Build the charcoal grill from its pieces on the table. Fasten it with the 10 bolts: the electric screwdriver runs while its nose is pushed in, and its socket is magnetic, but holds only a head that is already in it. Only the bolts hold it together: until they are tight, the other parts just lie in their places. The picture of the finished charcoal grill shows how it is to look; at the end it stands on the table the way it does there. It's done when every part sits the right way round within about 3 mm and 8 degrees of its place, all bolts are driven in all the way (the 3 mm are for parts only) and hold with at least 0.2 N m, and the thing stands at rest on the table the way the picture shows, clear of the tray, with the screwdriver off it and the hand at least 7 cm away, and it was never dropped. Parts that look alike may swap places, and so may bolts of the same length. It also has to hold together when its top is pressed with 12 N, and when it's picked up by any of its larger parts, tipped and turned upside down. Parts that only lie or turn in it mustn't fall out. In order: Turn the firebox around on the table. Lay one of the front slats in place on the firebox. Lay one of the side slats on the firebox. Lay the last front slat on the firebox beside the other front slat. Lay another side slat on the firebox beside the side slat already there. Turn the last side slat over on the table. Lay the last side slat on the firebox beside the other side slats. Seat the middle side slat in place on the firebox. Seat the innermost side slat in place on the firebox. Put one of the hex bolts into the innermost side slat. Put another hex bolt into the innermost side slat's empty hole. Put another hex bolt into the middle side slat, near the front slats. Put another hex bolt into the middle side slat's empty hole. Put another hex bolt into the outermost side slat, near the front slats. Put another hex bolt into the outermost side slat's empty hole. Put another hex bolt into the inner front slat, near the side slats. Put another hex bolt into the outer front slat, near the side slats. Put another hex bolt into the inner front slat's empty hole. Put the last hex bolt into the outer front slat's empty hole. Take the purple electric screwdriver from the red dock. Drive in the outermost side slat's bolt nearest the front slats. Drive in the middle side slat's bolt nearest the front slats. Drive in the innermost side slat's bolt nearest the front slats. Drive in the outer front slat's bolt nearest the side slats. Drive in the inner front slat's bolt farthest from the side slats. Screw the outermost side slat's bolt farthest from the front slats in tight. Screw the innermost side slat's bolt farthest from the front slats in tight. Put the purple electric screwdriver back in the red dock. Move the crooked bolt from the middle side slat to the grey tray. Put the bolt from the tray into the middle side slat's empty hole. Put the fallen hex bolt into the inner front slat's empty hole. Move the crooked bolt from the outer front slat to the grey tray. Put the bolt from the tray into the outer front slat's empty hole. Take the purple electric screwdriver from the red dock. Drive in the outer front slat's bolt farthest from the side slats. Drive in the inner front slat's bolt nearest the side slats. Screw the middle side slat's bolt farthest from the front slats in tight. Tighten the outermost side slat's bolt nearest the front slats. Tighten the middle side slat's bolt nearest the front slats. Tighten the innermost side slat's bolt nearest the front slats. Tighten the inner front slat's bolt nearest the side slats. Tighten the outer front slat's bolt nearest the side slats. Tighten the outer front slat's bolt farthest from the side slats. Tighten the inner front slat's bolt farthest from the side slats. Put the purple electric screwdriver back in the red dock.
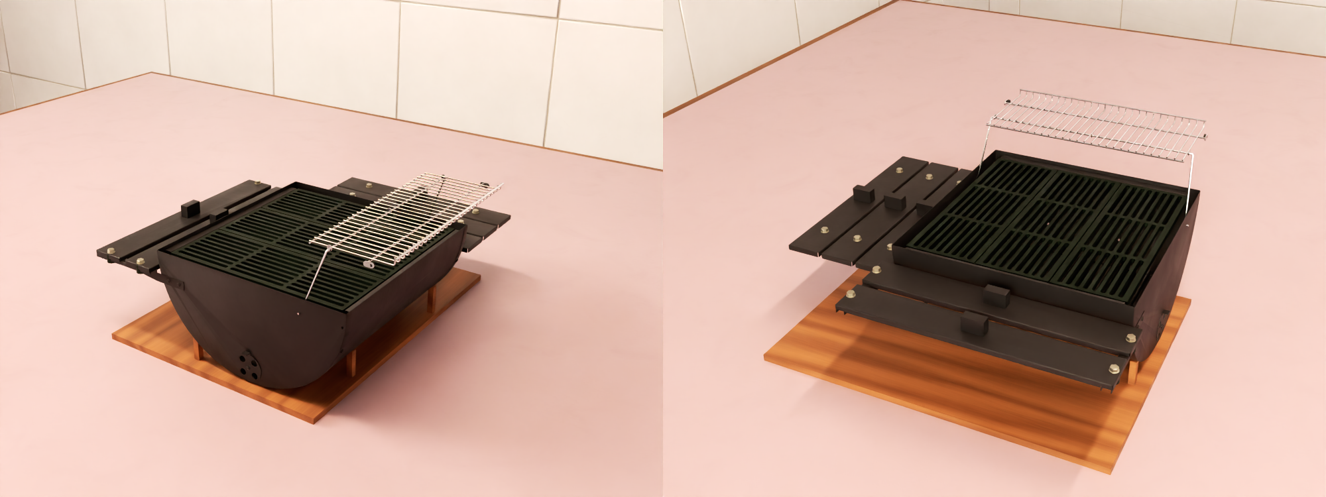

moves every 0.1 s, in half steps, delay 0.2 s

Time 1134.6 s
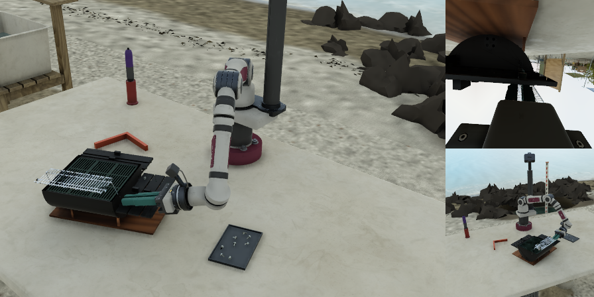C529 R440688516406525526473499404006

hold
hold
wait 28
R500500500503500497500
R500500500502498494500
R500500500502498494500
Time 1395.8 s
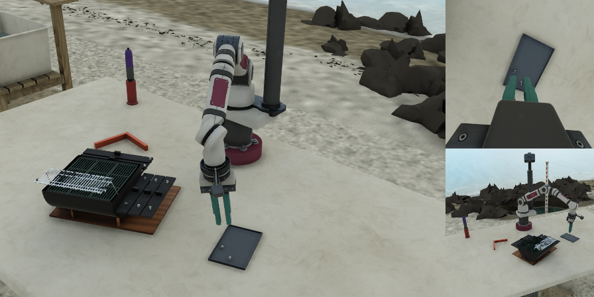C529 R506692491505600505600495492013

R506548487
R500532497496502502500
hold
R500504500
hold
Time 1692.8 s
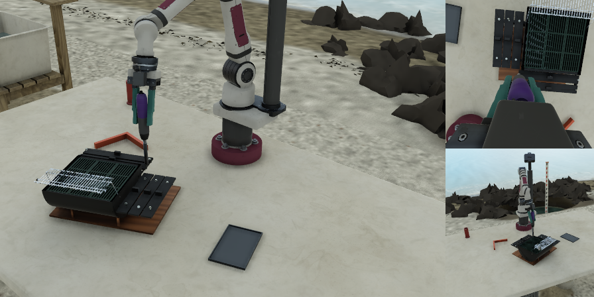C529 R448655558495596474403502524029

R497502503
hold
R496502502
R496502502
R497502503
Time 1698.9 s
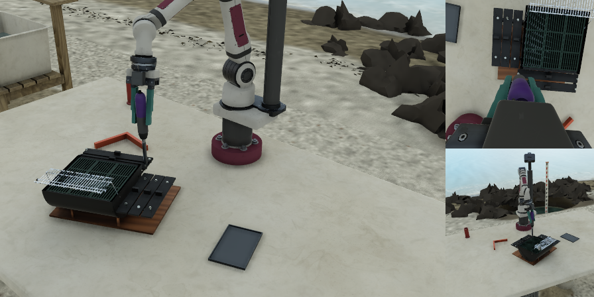C529 R447655558495597475403502524029

hold
R500498500
hold
R500494500
R500492500
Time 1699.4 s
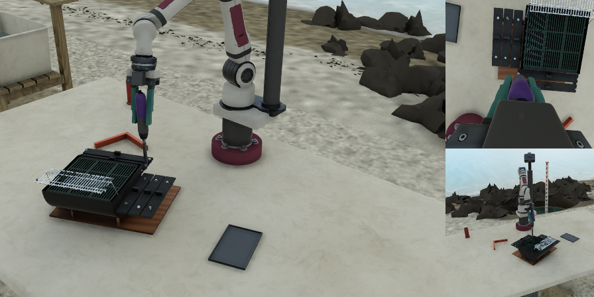C529 R448655558495597475403502524029

hold
hold
hold
hold
hold
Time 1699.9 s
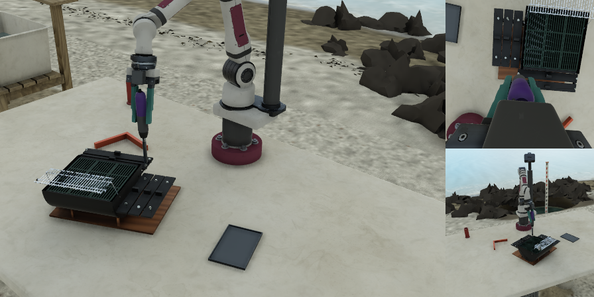C529 R448654558495597475403502524029

hold
hold
hold
R500490500
R500478500
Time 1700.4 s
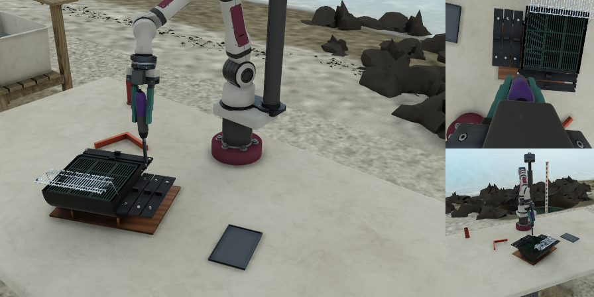C529 R448654558495597475403502524029

R501464498
R503454497
R502458494
R503474490499500502500
R504488493
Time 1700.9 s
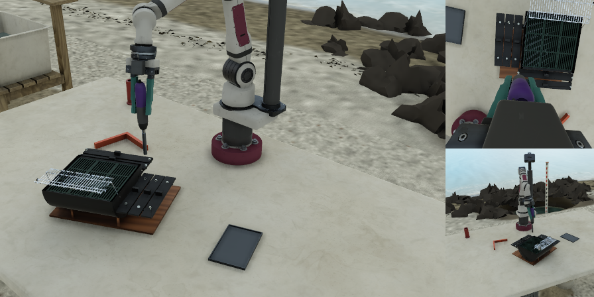C529 R448645558495597475403502524029

hold
hold
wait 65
R500498503
R503498513
R504498527
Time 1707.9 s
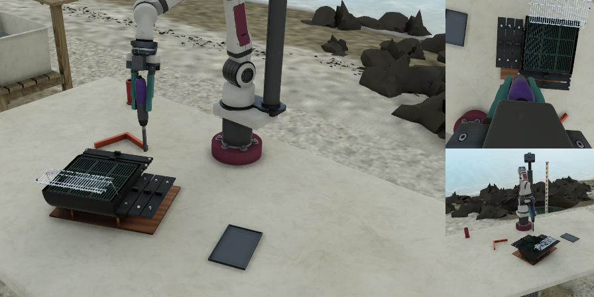C529 R448644557495596474403501524029

R506496539
R506496539
R506498531503500500500
R503500518
hold
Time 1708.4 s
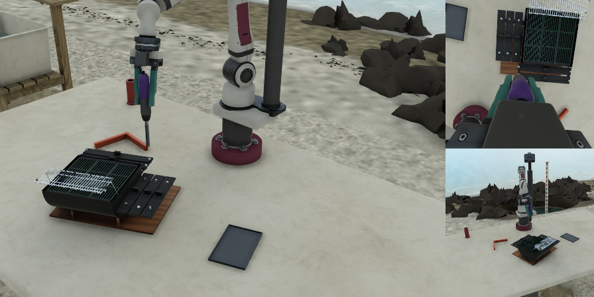C529 R450643565494596474403501524029

R500500503
hold
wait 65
R500500500
R500502500500500503500
R501506498
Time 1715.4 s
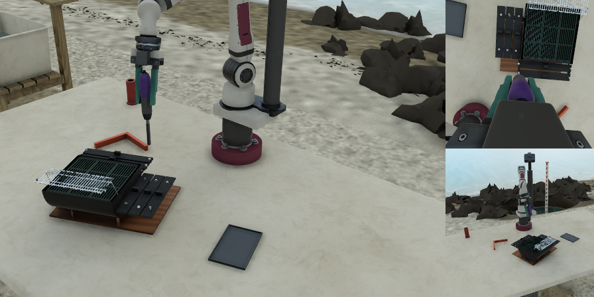C529 R450644566495597475403501524029

R503506497
R503506497
R503506497
R504512495
R504522495
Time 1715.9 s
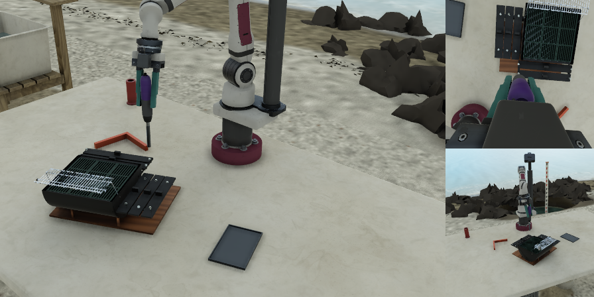C529 R450646566493597475403500524029

R503526497
R500526500
R499522502
R499516502
R500510500
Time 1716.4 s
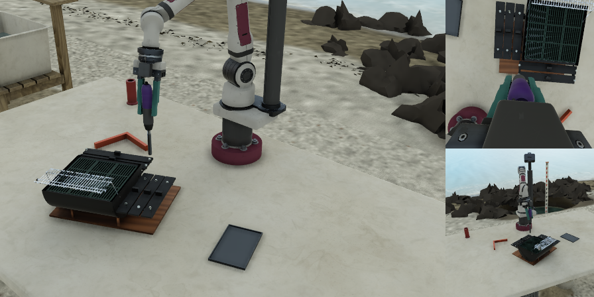C529 R451652565493597475403500524029

R500504500
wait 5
R500500500
hold
hold
hold
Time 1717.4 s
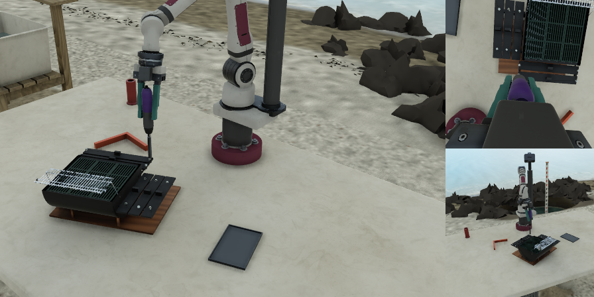C529 R451654565493597475403500524029

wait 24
R500500500
R500502500
R500504500
R502504501
hold
R502502504
R502502504
